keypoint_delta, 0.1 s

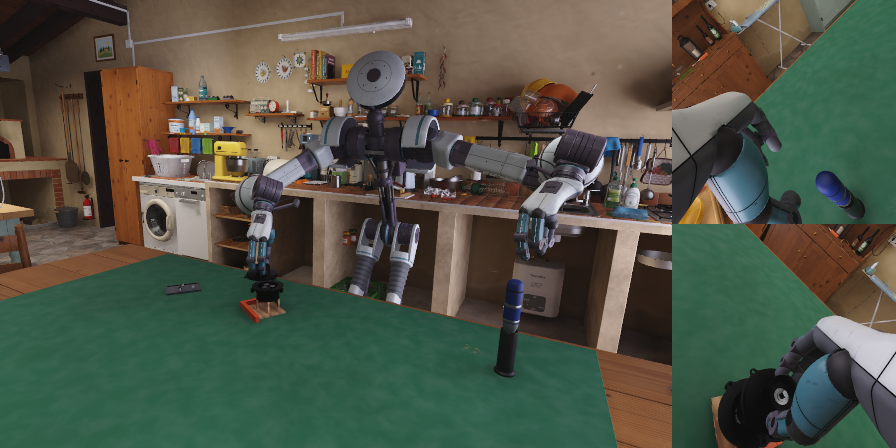R -220 382 1147, -2 100 -1, -14 -1 -99, 42, tips 22 26 153, 34 89 155, 9 88 155. L 433 229 809, -1 100 0, 75 1 66, 36, tips 22 -19 142, 23 -97 143, 9 -54 93. Base. Camera 531, 1 21 98, 100 -2 0

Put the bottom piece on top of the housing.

R515509507500499486502500516t502519496i499491498m500491497 L500500500496500497503500503t500500500i500500500m500500499 B500500500
